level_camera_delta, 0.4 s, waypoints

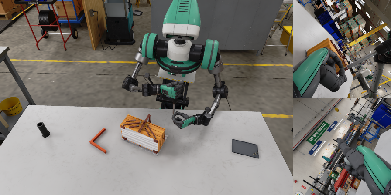R 200 655 805, 90 -22 38, 36 -12 -92, 0, tips 68 95 79, 22 33 69, 5 29 60, -11 27 56, -27 35 67. L 145 889 783, -87 -18 46, 46 1 89, 0, tips 18 -41 106, 19 -53 107, 7 -45 63, -10 -43 56, -22 -42 51. Base. Camera 1053, -1 69 73, 100 1 0

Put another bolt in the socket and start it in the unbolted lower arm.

R500499500500500500500t497501500i500501496m500502499r500501497l500502496 L499494501500495500500t501495498i501504497r500500501l501501501 B500500500
